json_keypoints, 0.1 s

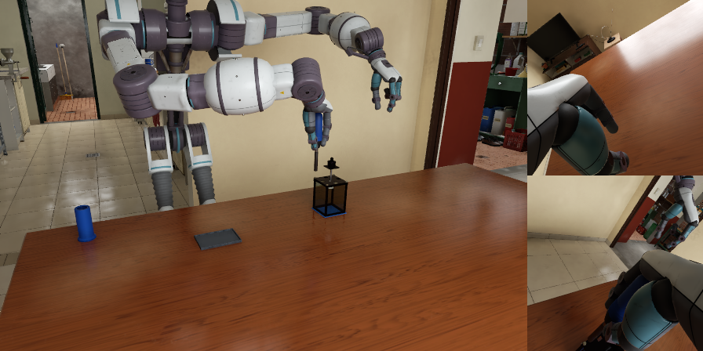R 605 301 226, -11 12 -99, -57 80 16, 17, tips 21 38 153, 34 75 154, 9 74 155. L 477 648 294, 0 0 -100, -98 -18 0, 19, tips 21 -31 153, 23 -85 155, 8 -54 93. Base. Camera 1620 -302 522, -87 36 -33, 39 92 0
{"right": {"points": [618.9, 286.0, 344.1, 615.8, 285.9, 222.8, 594.8, 315.3, 228.8], "thumb": [21.2, 37.6, 152.8], "index": [33.6, 75.4, 154.2], "middle": [9.3, 73.7, 154.8]}, "left": {"points": [476.3, 647.7, 414.5, 457.8, 644.4, 294.4, 495.7, 651.5, 294.5], "thumb": [21.4, -30.7, 153.1], "index": [22.7, -85.0, 155.1], "middle": [8.3, -54.4, 92.8]}, "base": [0.0, 0.0, 0.000]}

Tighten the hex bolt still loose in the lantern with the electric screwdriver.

{"right": {"points": [618.5, 286.1, 344.2, 611.1, 291.6, 224.1, 599.1, 308.6, 227.5], "thumb": [24.8, 57.6, 146.9], "index": [31.0, 60.3, 148.1], "middle": [9.2, 67.6, 152.6]}, "left": {"points": [475.6, 647.7, 414.3, 457.3, 644.4, 294.2, 494.9, 651.4, 294.4], "thumb": [21.5, -30.4, 153.2], "index": [22.7, -84.8, 155.0], "middle": [8.0, -54.5, 92.2]}, "base": [0.0, 0.1, 0.000]}
